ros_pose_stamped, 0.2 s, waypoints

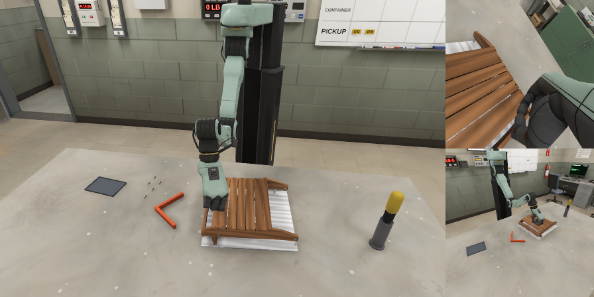R 644 347 116, -3 -23 -97, 55 81 -21, 0, tips 22 46 128, 25 65 131, 9 52 84, -13 49 75. Base. Camera 1147 823 768, -64 -56 -53, -65 76 -1
pose: {position: {x: 0.6435, y: 0.3469, z: 0.1160}, orientation: {x: 0.284, y: 0.952, z: -0.114, w: 0.018}}
gripper: {position: 0.0000}
thumb: {thumb_x: 0.0224, thumb_y: 0.0462, thumb_z: 0.1282}
index: {index_x: 0.0249, index_y: 0.0646, index_z: 0.1308}
middle: {middle_x: 0.0085, middle_y: 0.0522, middle_z: 0.0843}
ring: {ring_x: -0.0133, ring_y: 0.0491, ring_z: 0.0750}
base: {forward: 0.0000, left: 0.0000, turn_left: 0.000}

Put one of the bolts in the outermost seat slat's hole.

pose: {position: {x: 0.6223, y: 0.4799, z: 0.1310}, orientation: {x: 0.360, y: 0.919, z: -0.158, w: -0.025}}
thumb: {thumb_x: 0.0221, thumb_y: 0.0477, thumb_z: 0.1273}
index: {index_x: 0.0249, index_y: 0.0637, index_z: 0.1297}
middle: {middle_x: 0.0085, middle_y: 0.0523, middle_z: 0.0836}
ring: {ring_x: -0.0133, ring_y: 0.0490, ring_z: 0.0751}
